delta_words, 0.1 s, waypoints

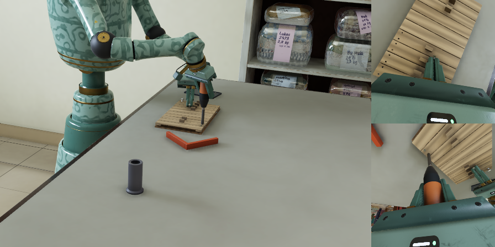R 106 505 1709, 33 89 32, -71 0 71, 37. L 52 609 1900, -2 82 -57, -100 0 4, 2. Base. Camera 643, 2 34 94, 100 -6 0

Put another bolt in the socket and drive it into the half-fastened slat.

R down 4 tipaway 1 close 37 L right 1 down 4 near 1 tipaway 0 open 3 B500499500
